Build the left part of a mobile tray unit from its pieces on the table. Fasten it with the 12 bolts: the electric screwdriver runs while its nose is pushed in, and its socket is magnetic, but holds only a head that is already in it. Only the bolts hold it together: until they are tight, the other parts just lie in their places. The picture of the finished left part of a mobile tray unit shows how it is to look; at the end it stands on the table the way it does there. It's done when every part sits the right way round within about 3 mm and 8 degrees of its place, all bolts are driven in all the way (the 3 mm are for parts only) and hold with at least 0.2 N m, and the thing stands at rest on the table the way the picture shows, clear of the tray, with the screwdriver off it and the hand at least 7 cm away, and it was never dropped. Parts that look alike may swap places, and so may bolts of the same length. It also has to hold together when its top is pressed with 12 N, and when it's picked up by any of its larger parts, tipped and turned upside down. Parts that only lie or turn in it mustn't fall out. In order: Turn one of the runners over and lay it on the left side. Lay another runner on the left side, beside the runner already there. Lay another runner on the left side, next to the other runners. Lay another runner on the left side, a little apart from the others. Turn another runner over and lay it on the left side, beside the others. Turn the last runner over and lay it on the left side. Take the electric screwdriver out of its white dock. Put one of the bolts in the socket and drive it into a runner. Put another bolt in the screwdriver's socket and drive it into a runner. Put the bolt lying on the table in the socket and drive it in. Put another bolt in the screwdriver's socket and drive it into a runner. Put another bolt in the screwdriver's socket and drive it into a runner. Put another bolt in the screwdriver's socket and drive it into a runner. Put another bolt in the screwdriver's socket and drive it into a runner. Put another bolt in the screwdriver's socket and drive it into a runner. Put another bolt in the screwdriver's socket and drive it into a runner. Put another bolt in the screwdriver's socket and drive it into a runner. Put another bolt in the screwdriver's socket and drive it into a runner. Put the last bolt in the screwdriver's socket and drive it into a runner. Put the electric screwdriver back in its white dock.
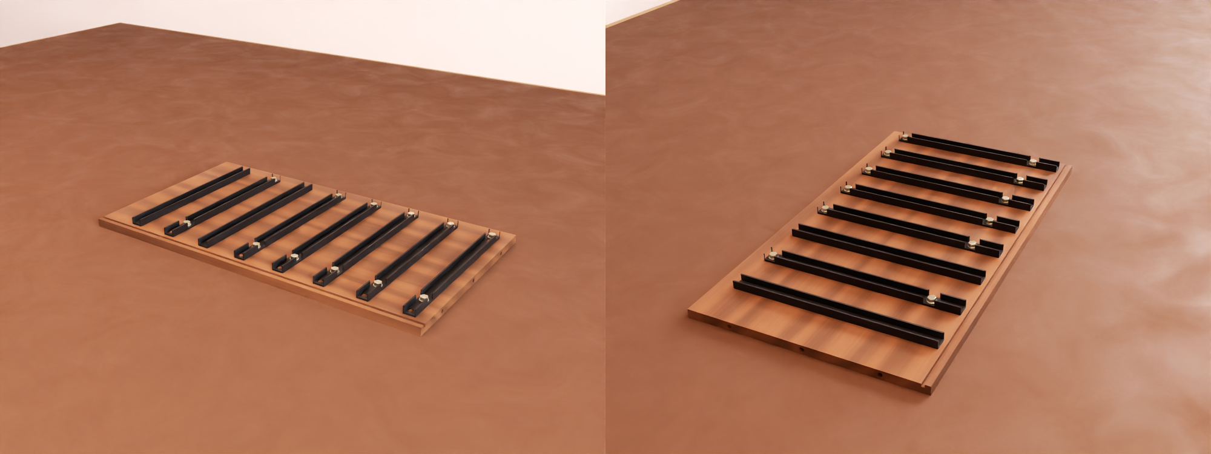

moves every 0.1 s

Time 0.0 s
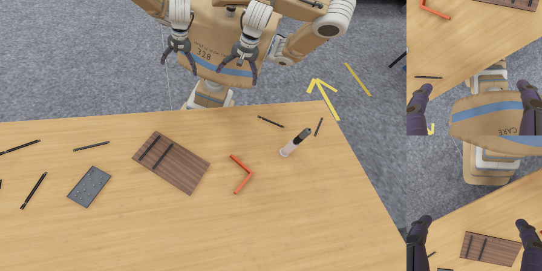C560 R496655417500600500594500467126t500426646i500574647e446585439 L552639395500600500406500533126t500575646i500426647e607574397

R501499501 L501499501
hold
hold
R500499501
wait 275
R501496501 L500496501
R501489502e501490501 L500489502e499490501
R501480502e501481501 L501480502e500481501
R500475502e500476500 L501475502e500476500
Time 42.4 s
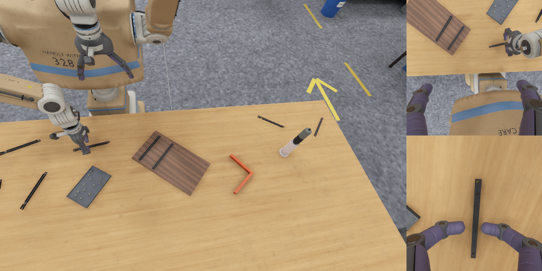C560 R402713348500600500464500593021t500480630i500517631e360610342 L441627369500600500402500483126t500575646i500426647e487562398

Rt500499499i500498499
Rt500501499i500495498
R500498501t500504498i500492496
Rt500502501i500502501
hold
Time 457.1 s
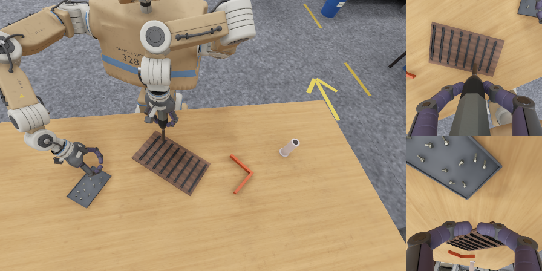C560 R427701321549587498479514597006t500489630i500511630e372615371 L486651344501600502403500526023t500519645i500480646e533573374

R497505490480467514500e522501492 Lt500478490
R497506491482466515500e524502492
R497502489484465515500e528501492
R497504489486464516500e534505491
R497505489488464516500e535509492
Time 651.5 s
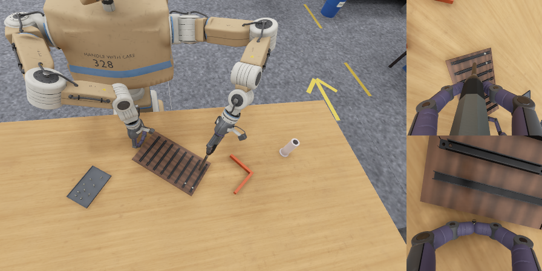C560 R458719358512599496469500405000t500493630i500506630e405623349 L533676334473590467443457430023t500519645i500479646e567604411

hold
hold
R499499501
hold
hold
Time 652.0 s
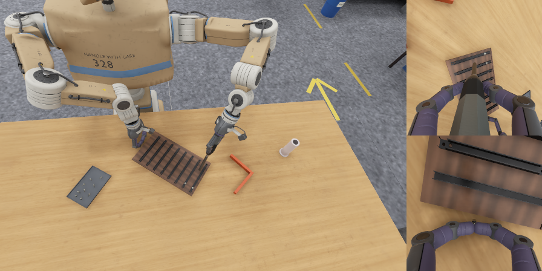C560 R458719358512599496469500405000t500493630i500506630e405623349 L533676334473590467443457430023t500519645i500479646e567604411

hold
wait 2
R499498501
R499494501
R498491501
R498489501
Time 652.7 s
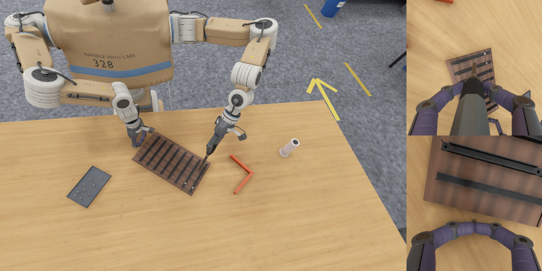C560 R457717359512599496470500405000t500493630i500506630e404622349 L533676335473590467443457430023t500519645i500479646e567604411

R498490501
hold
hold
R499499501
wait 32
Ri500494496
hold
R499497501
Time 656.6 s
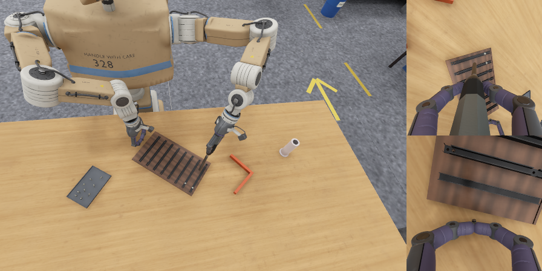C560 R457716359512599496469500405000t500493630i500506630e404620349 L533676334473590467443457430023t500519645i500479646e567604411

R500488501500502499500
R500479501501504499500
R499481500504513497500
R499487500507523494500
R498493500509531492500
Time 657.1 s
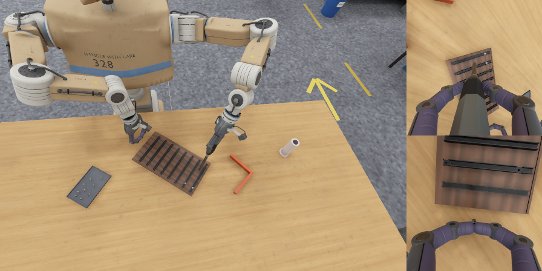C560 R458709359516599499452507412000t500493630i500506630e400618347 L533676335473590467443457430023t500519645i500479646e567604411

R498496500509533492500
R498498501509535491500
R499498500510535491500
R498498500511535491500
R498497500512534492500
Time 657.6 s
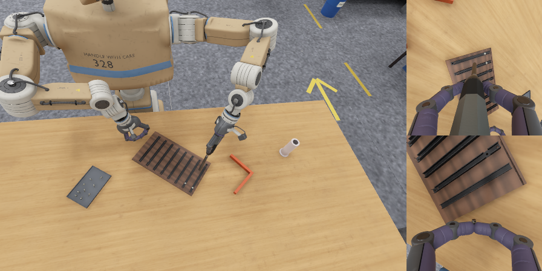C560 R458708358531595502413529459000t500493630i500506630e388625341 L533676335473590467443457430023t500519645i500479646e567604411

R498497501514533492500
R498497500516533492500
R498497500517532493500
R498498500517531493500
R498498500518532493500
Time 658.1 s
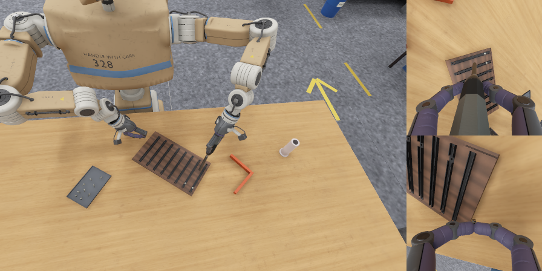C560 R457707358545589506413542524000t500493630i500506630e375635339 L533676334473590467443457430023t500519645i500479646e567604411

R498498500518532493500
R498498500520532493500
R498498500521530493500
R498498500522528494500
R498498500524528494500e480515506
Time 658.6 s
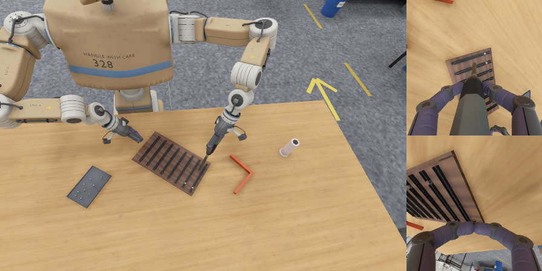C560 R457706358558581509446529579000t500493630i500506630e364645341 L533676335473590467443457430023t500519645i500479646e567604411

R498497500524527494500
R498497500525528494500
R498498500525526494500
R499498500526527494500
R499498501527525495500
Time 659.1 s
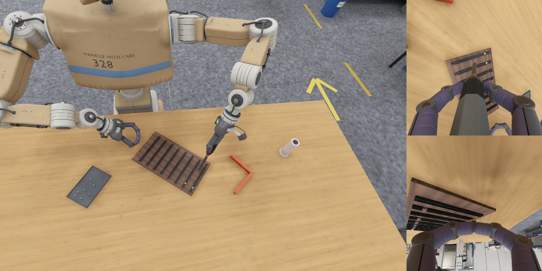C560 R457705358570571512493490599000t500493630i500506630e354654345 L533676335473590467443457430023t500519645i500479646e567604411

R498497501528523495500
R498497500529522495500
R498497500530521495500 L497497502
R499498500530521495500 L488493505501503497500
R498498500531521495500 L476489509502507495500
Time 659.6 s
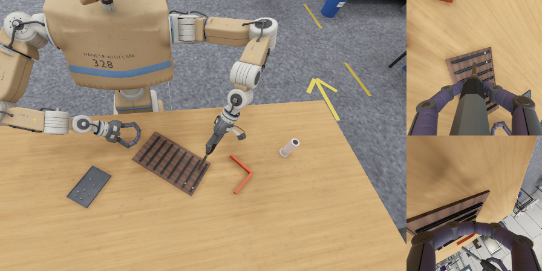C560 R458704358579558517528440575000t500493630i500506630e347662351 L531675335474591468441458431023t500519645i500479646e566603410

R498498500531520495500 L463485512503512493500
R498498500532519496500 L453484515504515491500
R499498500533517496500 L449482516504516490500
R499498500534515496500 L447481517504516490500
R499498500533514497500e497509509 L448483517505516491500e458474476
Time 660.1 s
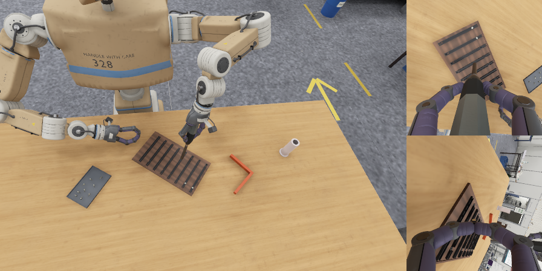C560 R458703357588544520541410517000t500493630i500506630e343670358 L508668341482596479420473446023t500519645i500479646e554592399

R499498500534514497500 L447485517505516491500
R498497500535514496500 L447487518505517492500
R498498501534513496500 L447488519506516493500
R500497501535511497500 L446490520506516493500
R501497500535509498500 L446493520506516493500
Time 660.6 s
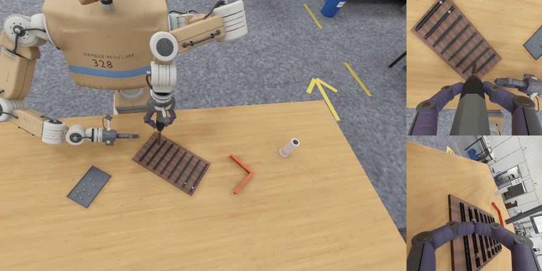C560 R457702357594528521535420451000t500493630i500506630e341676365 L480662350492599494405491470023t500519645i500479646e528582388

R500498500536507498500 L449495518506516493500
R500498500537506498500 L452496517506515494500
R500498500536506497500 L463497513505512496500
R501498500536506498500 L474499510503509497500
R501498501535505498500 L487499506
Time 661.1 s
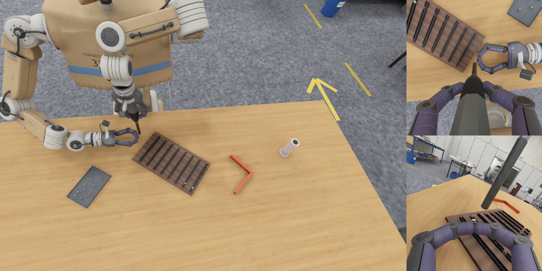C560 R457701356596512523526468409000t500493630i500506630e343681370 L457661356502600504400502493023t500519645i500479646e502579384

R501497501531504498500 L497498503500501500500
R500494499522503498500e501504505
R500491497511502499500
R500492497504501500500
hold
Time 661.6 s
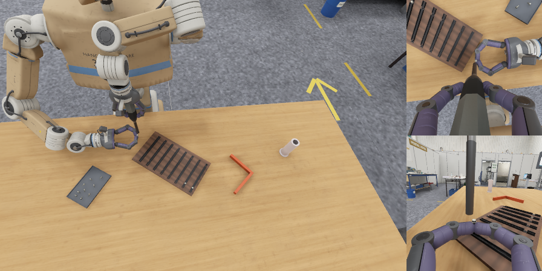C560 R457699355598504521521500402000t500493630i500506630e343683373 L456661357502600504400503494023t500519645i500479646e501579384

R501498501500500500500
hold
hold
hold
hold
hold
hold
hold
hold
hold
hold
hold
hold
hold
hold
Ri500495497
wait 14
R501499502500501500500
R502497505500504500500
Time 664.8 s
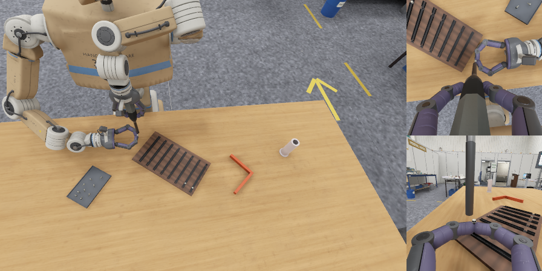C560 R457699355598504520520501402000t500493630i500506630e343683373 L457661357502600504400503494023t500519645i500479646e501579384

R503495508500506500500
hold
R501497503
hold
Lt500479491
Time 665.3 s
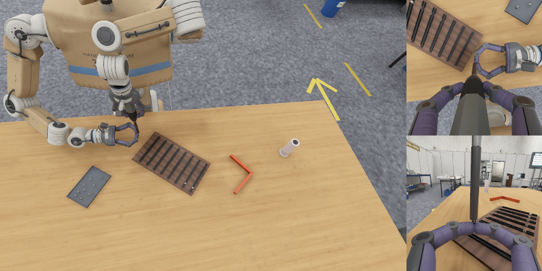C560 R458697357599504516516501401000t500493630i500506630e342685377 L456661357502600504400503494023t500519645i500479646e501579384

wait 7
R501498502
Lt500478490
R501497502
hold
R501497501
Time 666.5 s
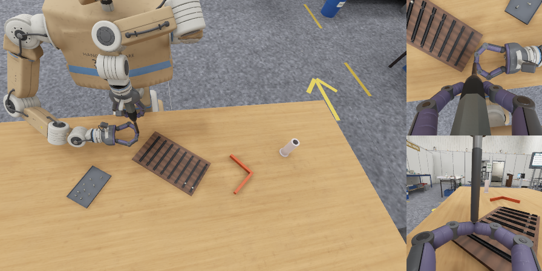C560 R458697357599504516516501401000t500493630i500506630e342685377 L456661357502600504400503494023t500519645i500479646e501579384

R501497501
R501497501
hold
hold
Rt500504498
hold
hold
Rt500503498
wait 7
Ri500494496
hold
hold
hold
hold
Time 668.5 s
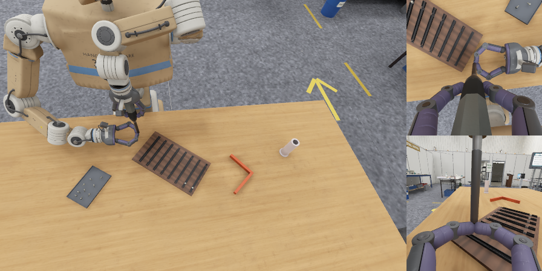C560 R458696357599504516516501401000t500493630i500506631e342685377 L457661357502600504400503494023t500519645i500479646e501579384

Rt500502499i500496498
Rt500501500i500499500
Rt500498500i500502500
Rt500496500i500504500
Rt500493500i500507500
Ri500506500
hold
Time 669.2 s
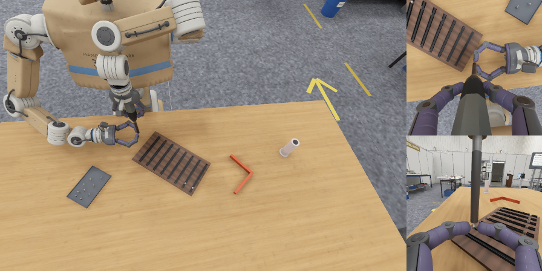C560 R458696357599504516516501401009t500486630i500512631e342685377 L456661357502600504400503494023t500519645i500479646e501579384

Ri500502500
hold
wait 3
R498499501 L502498500
R490500500499500500500 L505497495
R482500499495500501500 L509499487
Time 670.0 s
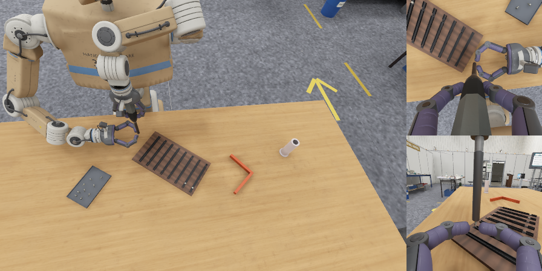C560 R456697357599504516516500401011t500486630i500514631e340685377 L457661356502600504400502494023t500519645i500479646e501579384

R480499497484498502500 L514511475
R483497497473495504500 L518523466
R485495495465494505500 L520527464
R485494495463494506500 L518523470
R484494496462494506500 L513517479
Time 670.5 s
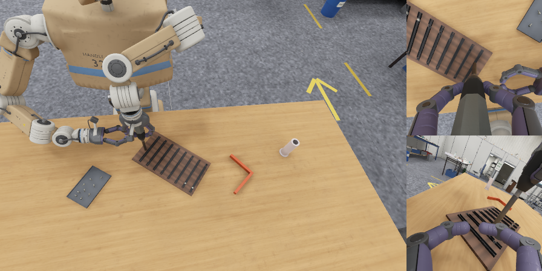C560 R447696354597517518524456413011t500486630i500514631e332677372 L466671340502600505400502494023t500519645i500479646e500587379

R484495496462493506500 L508512487
R483494495462491505500 L507511490
R483493494464489505500 L506510492
R483493494464487506500 L506510492
R483494494465485506500 L505509494
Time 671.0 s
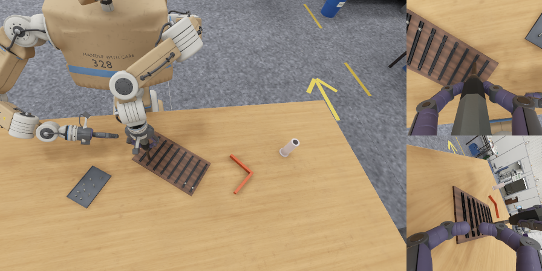C560 R438693350592535516539415465011t500486630i500514631e325666367 L470678334502600505400502494023t500519645i500479646e499592376

R483495495465485506500
R483495496466484506500 L502500501
R482495496466484507500
R483495495466482506500 L501498502
R483496495467480506500e496479491
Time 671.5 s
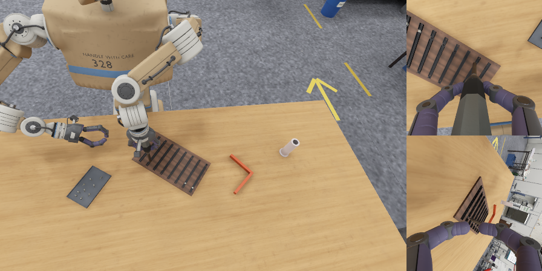C560 R428692347584553514546418533011t500486630i500514631e321656363 L470680333502600504400503494023t500519645i500479646e500593375

R484496496470478506500
R484496495469476507500
R485496494470476507500
R484496494471476507500
R483497495472475507500
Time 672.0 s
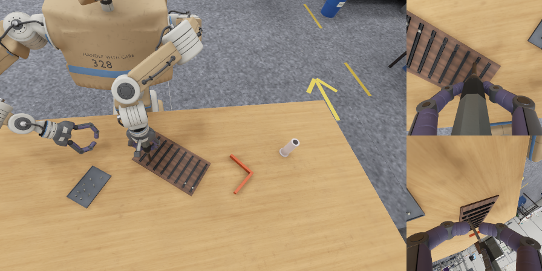C560 R419691343572568514526455586011t500486630i500514631e320646359 L470680333502600504400503494023t500519645i500479646e500593375

R483497495473473507500
R484498495474472507500
R485500495475472507500
R485500495475471507500
R485501496476470507500e504483493
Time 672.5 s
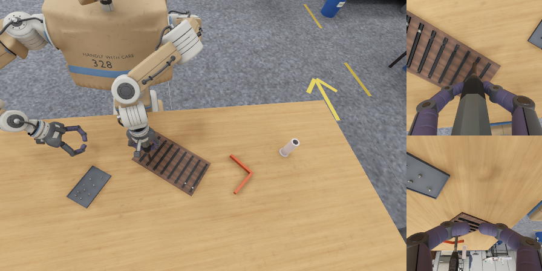C560 R410692340558580512479501598011t500486630i500514631e322640355 L470680333502600504400503494023t500519645i500479646e500593375

R485501496477469507500
R484501495478469508500e503478494
R484501495480468508500e504476493
R484499494482466508500e506475492
R484499494484465508500e508475492
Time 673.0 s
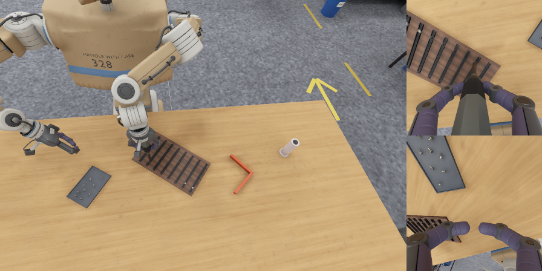C560 R401694336543590508429528564011t500486630i500514631e323628353 L470680333502600504400503494023t500519645i500479646e500593375

R484500494484465509500e509474493 Le497499500
R484500495485465509500
R483501496486465508500e508480496
R483502496487464508500
R484501495489464508500e511480495
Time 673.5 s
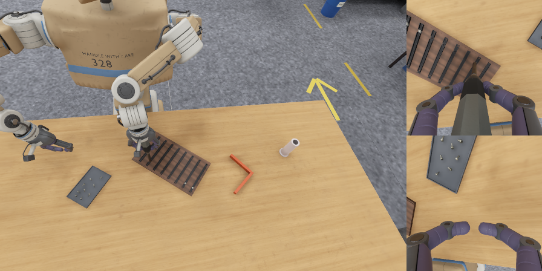C560 R391695332526596505403526501011t500486630i500514631e327617351 L470680333502600504400503494023t500519645i500479646e500592375

R485502495492464509500
R486500494493464509500e517479494
R485501495494463510500
R485500495494465509500
R486500496495468508500e510490497
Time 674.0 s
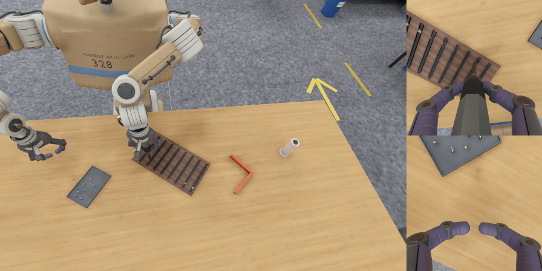C560 R383696327507600503422508438011t500486630i500514631e333609349 L470680333502600504400503494023t500519645i500479646e500593376

R489500498496476506500e509488499
R493499499497483505500
R497498501
hold
R500498501500500500500
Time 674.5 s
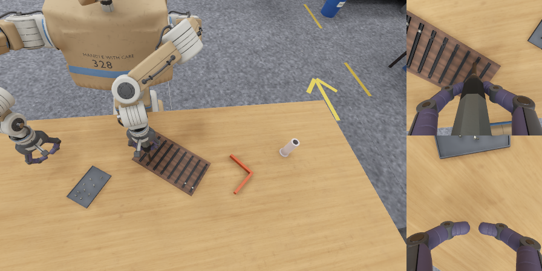C560 R379696326500600500440500420011t500486630i500514631e335605349 L470680333502600504400503494023t500519645i500479646e500593376

hold
hold
R501499502
hold
hold
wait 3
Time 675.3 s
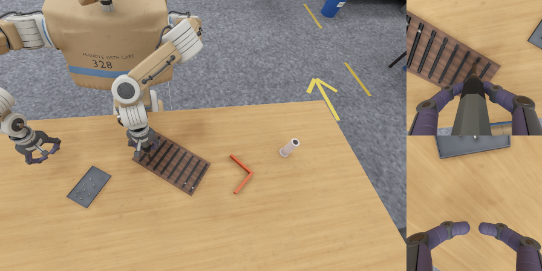C560 R379696326500600500440500420011t500486630i500514631e335605349 L470680333502600504400503494023t500519645i500479646e500593376

hold
hold
hold
hold
hold
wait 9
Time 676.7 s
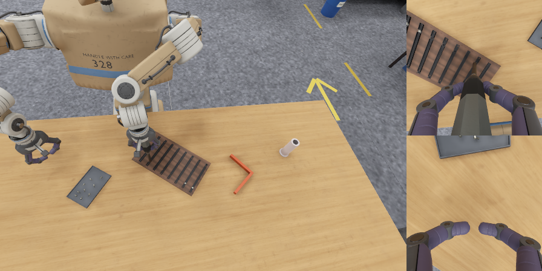C560 R379696326500600500440500420011t500486630i500514631e335605349 L470680333502600504400503494023t500519645i500479646e500593376

hold
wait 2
L499499504
L497500505
L498501505
L499500503
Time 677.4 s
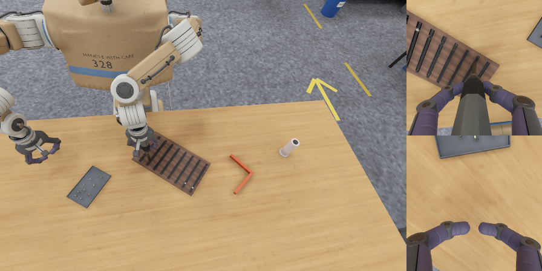C560 R379696326500600500440500420011t500486630i500514631e335605349 L469681334502600504400503494023t500519645i500479646e499593376

L500500502
hold
L500499501
L500499501
hold
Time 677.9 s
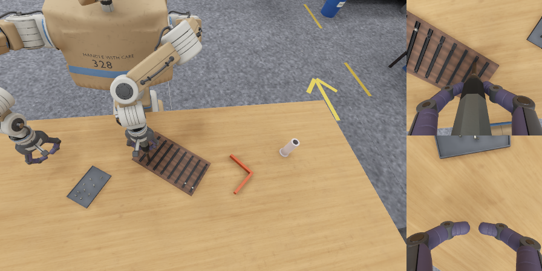C560 R379696326500600500440500420011t500486630i500514631e335605349 L469681334502600504400503494023t500519645i500479646e499594375

L501500502
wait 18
Li500534483
hold
hold
hold
hold
hold
hold
hold
L501499502
L501497501
L501496501
L501496500
L501497501
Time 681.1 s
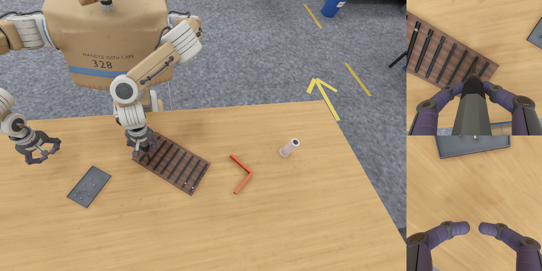C560 R379696326500600500440500420011t500486630i500514631e335605349 L469681333502600504400503494023t500519645i500480646e499593375

L501499502
hold
L502500502
hold
L501500501
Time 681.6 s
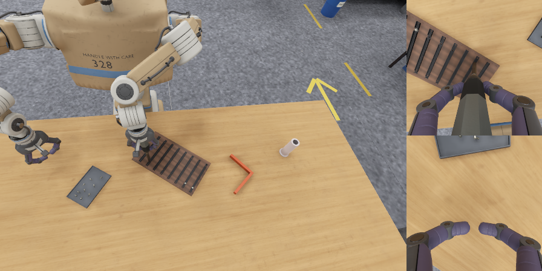C560 R379696326500600500440500420011t500486630i500514631e335605349 L469681333502600504400503494023t500519645i500480646e499594375

hold
hold
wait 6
L501499502
hold
hold
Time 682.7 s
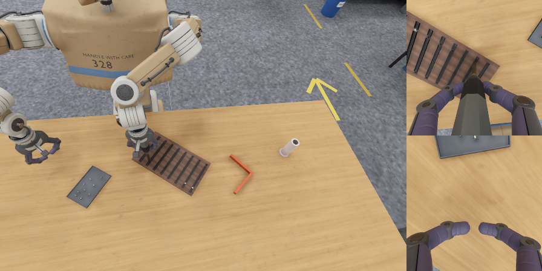C560 R379696326500600500440500420011t500486630i500514631e335605349 L469682333502600504400503494023t500519645i500480646e499594375

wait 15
L501501502
L501503502
L501505502
L501507502
L501508502
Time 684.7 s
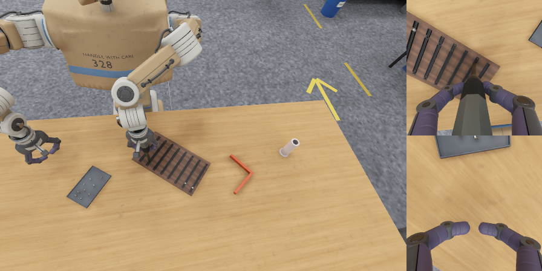C560 R379696326500600500440500420011t500486630i500514631e335605349 L469684333502600504400502494023t500519645i500480646e499595375

L502509502
L502510502
L502511502
L502512502i500534484
L502513502
